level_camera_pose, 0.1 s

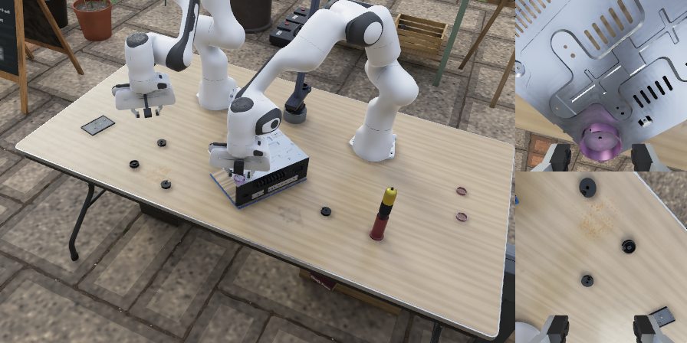R -338 985 1349, 0 100 0, -97 0 -26, 56. L -8 1086 1162, 0 100 -1, 100 0 -9, 52. Camera 1215, 3 68 73, 100 -5 0
R415746587500600500403500474056 L498771541500600499600500491052

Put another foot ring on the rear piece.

R416746587 L500765537500600499600500492056
